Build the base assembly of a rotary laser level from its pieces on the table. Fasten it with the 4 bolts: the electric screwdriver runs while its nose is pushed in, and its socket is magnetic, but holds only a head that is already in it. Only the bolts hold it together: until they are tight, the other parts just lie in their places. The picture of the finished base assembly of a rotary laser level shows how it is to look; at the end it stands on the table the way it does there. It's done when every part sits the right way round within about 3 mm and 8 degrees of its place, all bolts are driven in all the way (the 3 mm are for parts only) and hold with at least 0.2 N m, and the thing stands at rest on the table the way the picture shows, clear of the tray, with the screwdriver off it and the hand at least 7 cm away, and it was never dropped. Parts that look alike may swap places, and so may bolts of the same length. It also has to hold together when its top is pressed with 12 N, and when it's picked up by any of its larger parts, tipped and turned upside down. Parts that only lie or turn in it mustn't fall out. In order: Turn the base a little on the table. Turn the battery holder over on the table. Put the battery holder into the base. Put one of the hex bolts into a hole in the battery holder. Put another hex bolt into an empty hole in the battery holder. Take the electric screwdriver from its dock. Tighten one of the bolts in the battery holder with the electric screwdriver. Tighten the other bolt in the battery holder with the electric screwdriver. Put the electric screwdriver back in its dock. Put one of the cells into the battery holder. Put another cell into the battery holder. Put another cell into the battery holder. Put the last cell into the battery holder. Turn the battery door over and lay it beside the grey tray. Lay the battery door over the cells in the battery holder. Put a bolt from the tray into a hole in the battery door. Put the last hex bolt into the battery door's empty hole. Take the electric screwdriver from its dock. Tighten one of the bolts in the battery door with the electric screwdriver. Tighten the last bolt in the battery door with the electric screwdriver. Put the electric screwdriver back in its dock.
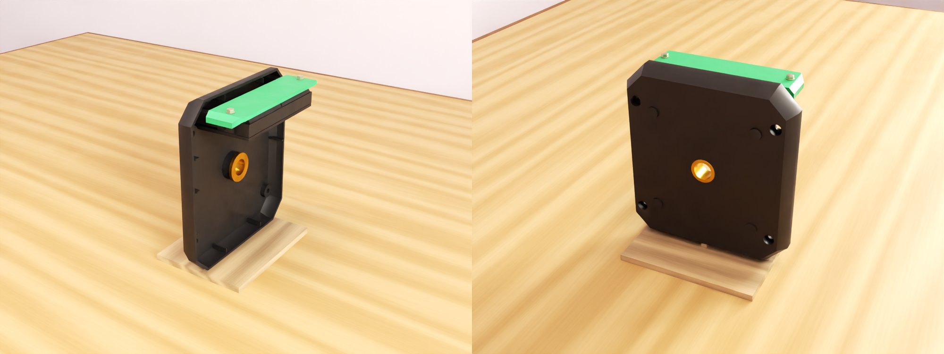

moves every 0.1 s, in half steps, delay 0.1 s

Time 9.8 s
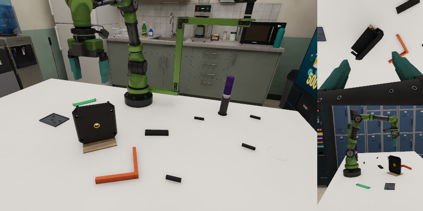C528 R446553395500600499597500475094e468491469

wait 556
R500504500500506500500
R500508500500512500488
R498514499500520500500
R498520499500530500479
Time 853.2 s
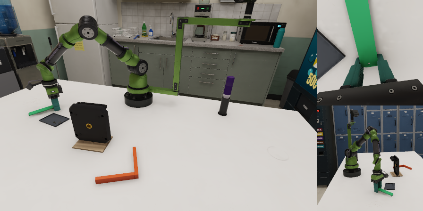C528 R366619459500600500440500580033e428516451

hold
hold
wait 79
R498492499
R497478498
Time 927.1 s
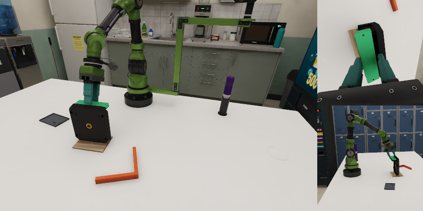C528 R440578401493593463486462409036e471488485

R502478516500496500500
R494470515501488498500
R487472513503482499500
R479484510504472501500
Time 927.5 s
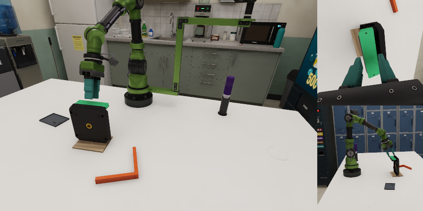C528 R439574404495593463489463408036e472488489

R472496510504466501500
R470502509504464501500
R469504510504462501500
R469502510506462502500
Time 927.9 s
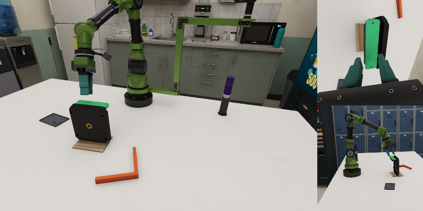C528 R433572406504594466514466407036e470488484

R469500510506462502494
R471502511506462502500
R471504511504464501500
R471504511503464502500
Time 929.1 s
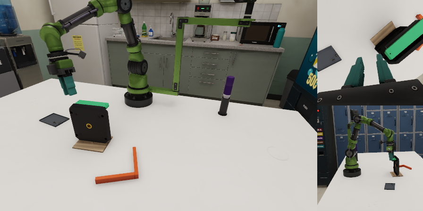C528 R415576413518597486580477444030e460492468

R476520510502464504494
R476522510504464505500
R477522509501464506500
R477524509501464506500
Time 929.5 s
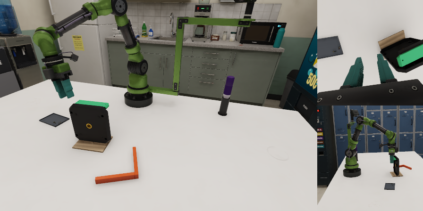C528 R409581415518598494594481471033e455495463

R477524509501464506500
R479526510501464506496
R478526511501464506500
R477526509499462504500
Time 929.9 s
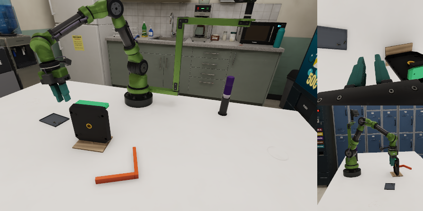C528 R404586417515599499599485498023e451497460

R478526507499464504500
R478526507498464506500
R477526509498464506500
R476526508499464504500
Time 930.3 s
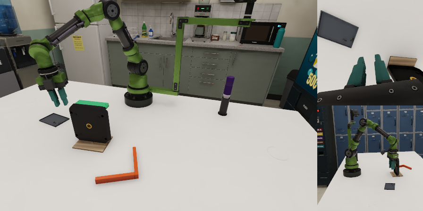C528 R400591419511599502597489522023e449499459

R476526508499464504500
R474524506497464505500
R476524508497464505500
R477522506497464505500
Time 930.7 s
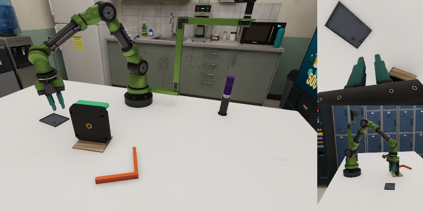C528 R393597420507600503586493551023e444501458

R477524506497462505500
R477524506497462505500
R478524507497464505500
R479526505498464503500
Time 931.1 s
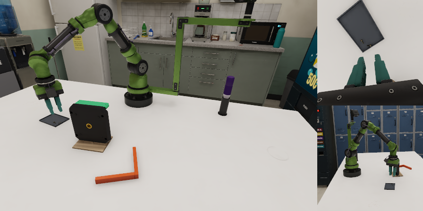C528 R388603422502600502568497573023e440503458

R481528507496466502494
R484530506496472502500
R488532504496480502500
R493534503
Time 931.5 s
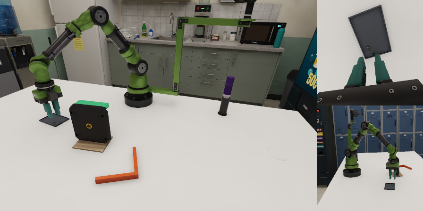C528 R385609423500600500550500587023e435505458

R497528501
R500516500500500500496
hold
hold
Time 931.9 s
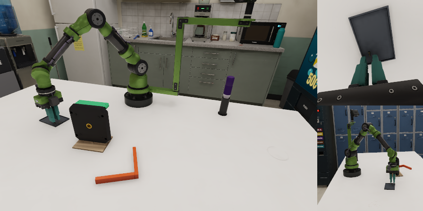C528 R384614423500600499547501588013e434507458

hold
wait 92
R489502505
R478504511
R474510514
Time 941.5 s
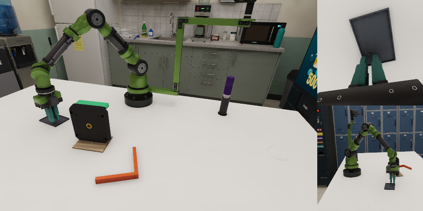C528 R382614424500600499548501588013e433507458

R477518513
R483518508
R493516503
R500510500
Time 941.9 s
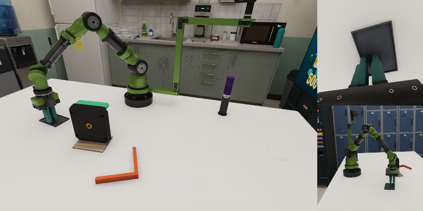C528 R378617426500600499548501588013e430510458

hold
R502504501
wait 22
R502504501503500499495
R499502504
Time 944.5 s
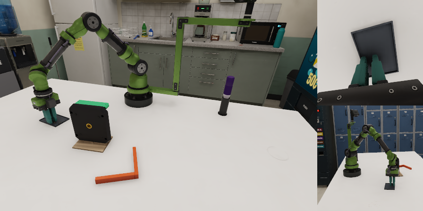C528 R378618426500600499548501588013e429510458

R501500506
R501500506500500500504
hold
R500500500500500500497
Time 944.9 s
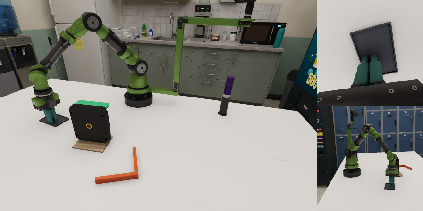C528 R378618427500600500547500588007e429510458

hold
hold
R500500500500500500504
R500500500500500500504
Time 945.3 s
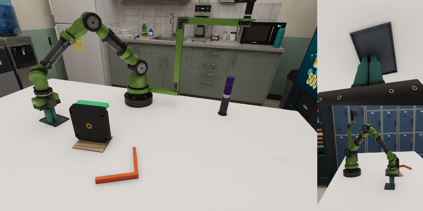C528 R378618427500600500547500588006e429510458

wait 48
R500494500
R500478500
R503458499
R514444497502500504500
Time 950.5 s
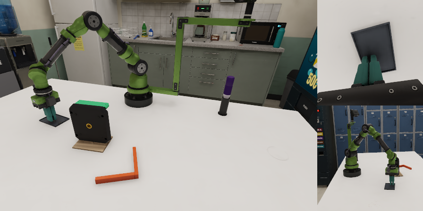C528 R378613427500600499547501588006e431508459

R529434493507496512500
R547432484511492520500
R562432477512490525500
R568432474513490528500
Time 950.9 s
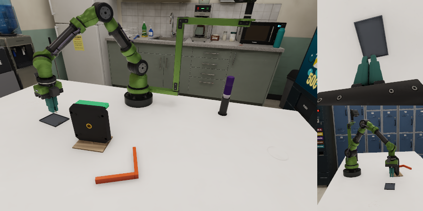C528 R386600424489599504544501590006e442501460

R571432473514490529500
R572432472515492527500
R572430469513492528500
R573430470511490529500
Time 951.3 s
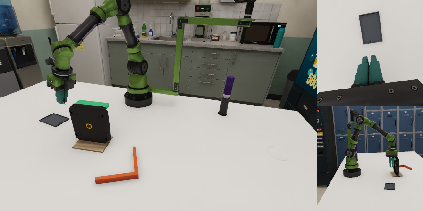C528 R402585418467594513537501593006e459493465

R574432473511490529500
R578442473511490529500
R582452471511490529500
R588460470510490531500
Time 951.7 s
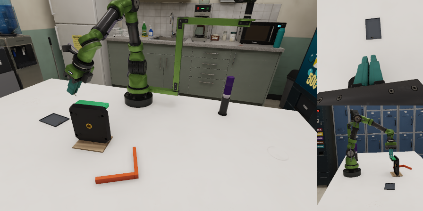C528 R419571412446583516530501595006e469490470

R591470470510488531500
R595482467508488532500
R596488466508490532500
R596492466506492531500
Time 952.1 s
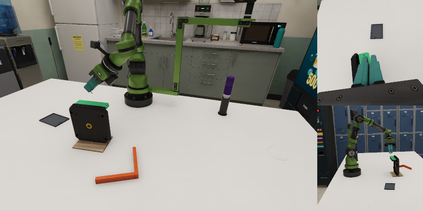C528 R442565405425564515521501598006e477492464

R585500471505492528500
R558516479505492521500
R528528487503494514500
R503532495
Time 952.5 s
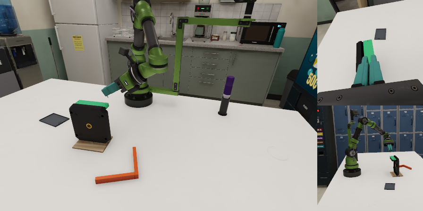C528 R455567400415551513516500599006e483496456

R491528499502500501500
hold
R496504502500500500500
R499500502
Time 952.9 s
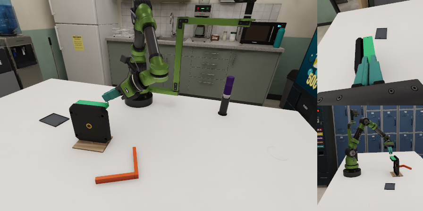C528 R454571400414549513515500599006e484498452

hold
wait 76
R496502499
R488506497
R485508497
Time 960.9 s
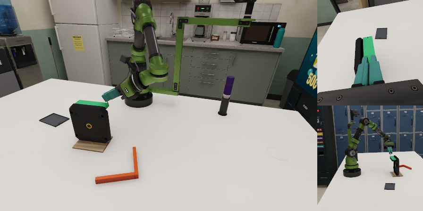C528 R453572400414549513515500599006e484498452

R491508499
R496506499
hold
R500502500
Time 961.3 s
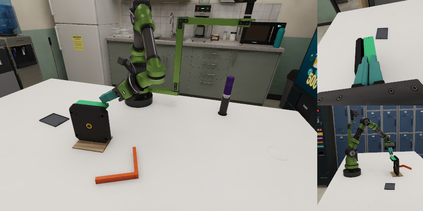C528 R451573399414549513515500599006e484498452

hold
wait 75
R498502499
R498504499
hold
